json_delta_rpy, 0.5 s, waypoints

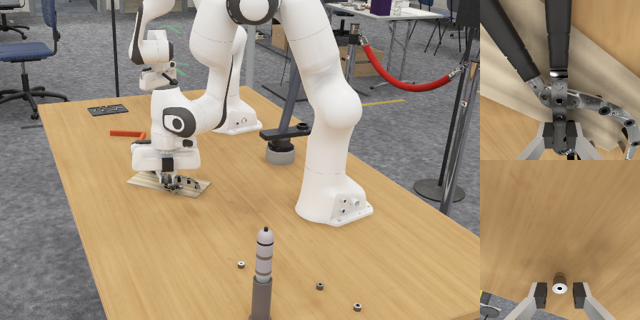R 202 -780 787, 0 0 -100, 87 50 0, 28. L 428 76 793, 2 2 -100, -98 21 -2, 13. Camera 856 1509 1522, -39 -83 -41, -91 41 4

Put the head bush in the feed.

{"right": {"position": {"x": 0.0, "y": 0.0, "z": -4.0}, "rotation": {"roll": -0.2, "pitch": -0.1, "yaw": -0.1}, "grip": 0.00}, "left": {"position": {"x": -0.4, "y": 0.1, "z": -1.3}, "rotation": {"roll": -0.4, "pitch": 0.0, "yaw": 0.0}, "grip": 0.00}}
